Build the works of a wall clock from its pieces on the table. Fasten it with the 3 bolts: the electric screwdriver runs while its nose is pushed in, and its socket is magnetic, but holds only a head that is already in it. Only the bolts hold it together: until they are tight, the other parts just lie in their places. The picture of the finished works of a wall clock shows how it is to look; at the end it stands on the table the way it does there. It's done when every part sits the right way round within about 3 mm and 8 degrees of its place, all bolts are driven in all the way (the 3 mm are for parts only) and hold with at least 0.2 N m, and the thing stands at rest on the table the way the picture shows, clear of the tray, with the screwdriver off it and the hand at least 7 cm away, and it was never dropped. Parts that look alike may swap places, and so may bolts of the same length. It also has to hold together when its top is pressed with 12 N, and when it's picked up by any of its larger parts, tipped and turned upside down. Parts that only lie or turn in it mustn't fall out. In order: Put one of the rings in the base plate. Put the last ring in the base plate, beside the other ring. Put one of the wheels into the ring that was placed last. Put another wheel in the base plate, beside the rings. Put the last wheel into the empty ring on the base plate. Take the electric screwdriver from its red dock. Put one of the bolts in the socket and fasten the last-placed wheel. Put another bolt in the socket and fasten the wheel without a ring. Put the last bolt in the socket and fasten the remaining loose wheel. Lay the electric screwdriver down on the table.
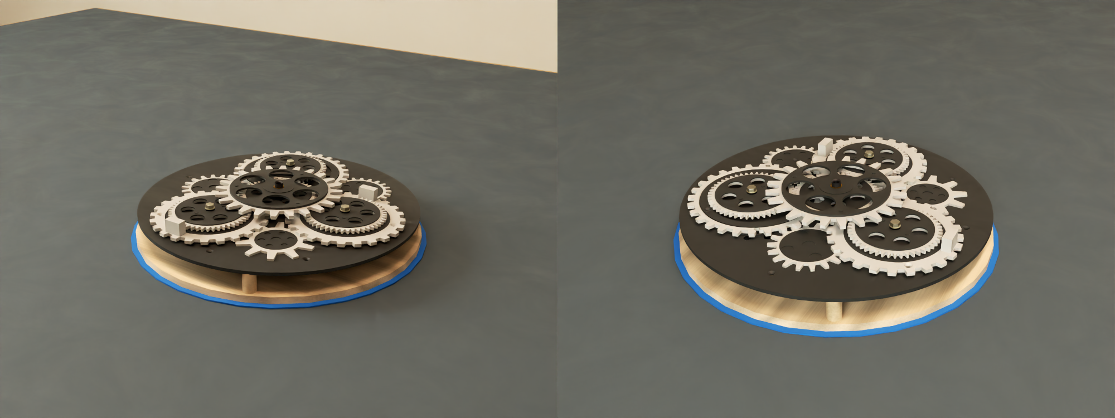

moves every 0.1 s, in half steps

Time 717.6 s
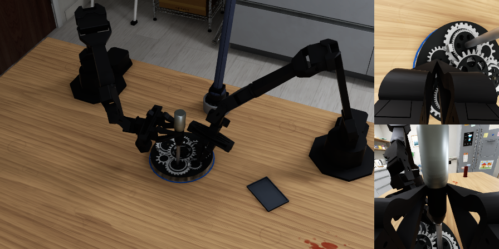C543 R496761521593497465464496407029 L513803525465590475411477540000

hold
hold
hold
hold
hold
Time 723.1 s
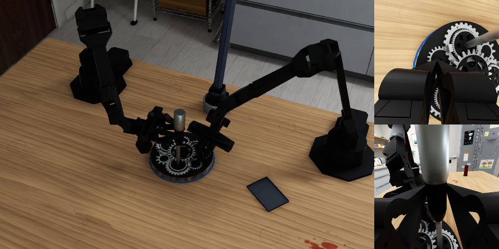C543 R497763521594498465465495407029 L513803525465591475411477540000

hold
hold
hold
hold
hold
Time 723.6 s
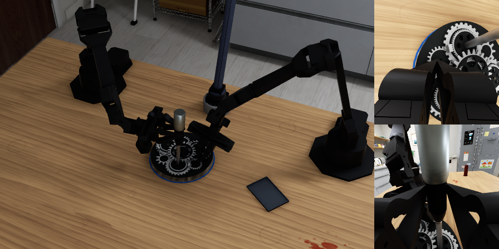C543 R497763521594498465465495407029 L513803525465591475411477540000

hold
hold
hold
hold
hold
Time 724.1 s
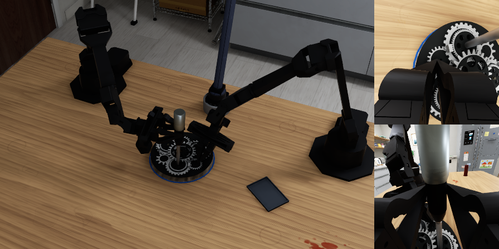C543 R497763521594498465465495407029 L513803525466591475411477540000

hold
hold
hold
hold
hold
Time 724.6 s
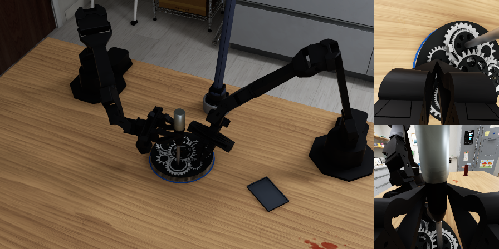C543 R497763521594498465465495407029 L513803525466591475411477540000

hold
hold
hold
hold
hold
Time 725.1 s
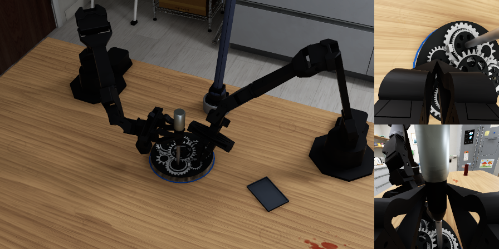C543 R497764521594498465465495407029 L513803525466591475411477540000

hold
hold
hold
hold
hold
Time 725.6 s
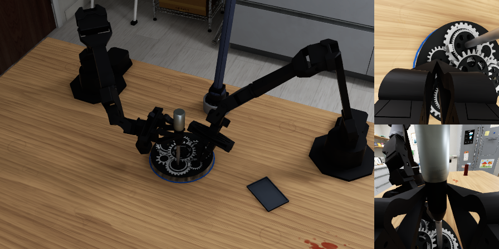C543 R497764521594498465465495407029 L513803525466591475411477540000

hold
hold
hold
hold
hold
